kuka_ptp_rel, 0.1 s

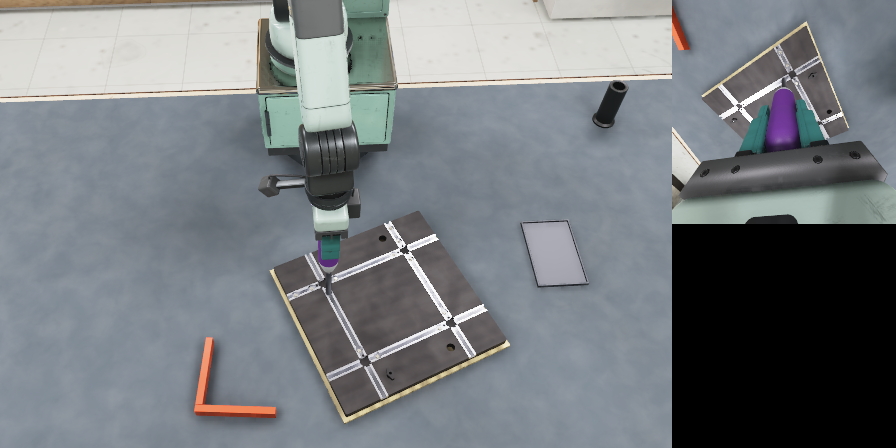R joints 1 30 5 122 -6 28 -84, 401 -11 188, 0 -1 -100, -100 -4 0, 34. Camera 1001 -31 1071, -58 3 -81, 5 100 0

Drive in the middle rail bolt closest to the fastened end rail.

PTP_REL {A1 -0.03, A2 0.16, A3 -0.03, A4 -0.03, A5 -0.03, A6 -0.13, A7 0.04}
GRIP(24.5)
